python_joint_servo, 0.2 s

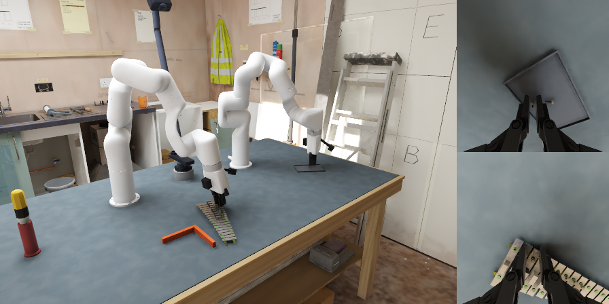R joints 65 11 -24 142 35 25 94, 380 -51 41, -3 20 -98, 100 10 -1, 21. L joints 30 21 -70 144 35 33 -47, 338 603 41, -1 3 -100, 37 -93 -3, 10. Camera 1304 -710 613, -75 58 -31, 61 79 -2
right.servo_j([1.126, 0.187, -0.425, 2.481, 0.604, 0.443, 1.646])
right.gripper.move(0.021)
left.servo_j([0.529, 0.369, -1.227, 2.519, 0.611, 0.571, -0.822])
left.gripper.move(0.010)

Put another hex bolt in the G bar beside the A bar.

right.servo_j([1.128, 0.186, -0.427, 2.482, 0.602, 0.441, 1.650])
left.servo_j([0.484, 0.381, -1.177, 2.515, 0.635, 0.557, -0.849])
